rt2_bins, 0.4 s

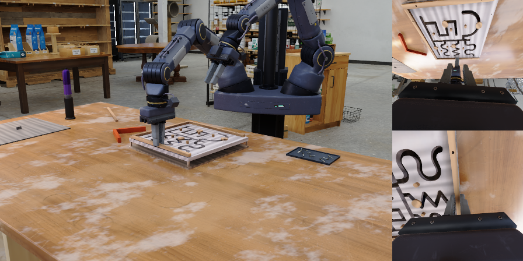R 668 -305 56, 1 0 -100, 87 -50 0, 11. L 497 -169 236, 42 -35 -84, 64 77 0, 26. Base. Camera 1791 104 431, -93 -23 -27, -24 97 0

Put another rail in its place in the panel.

0 128 128 125 128 128 128 255 128 128 128 128 128 128 196 128 128 128
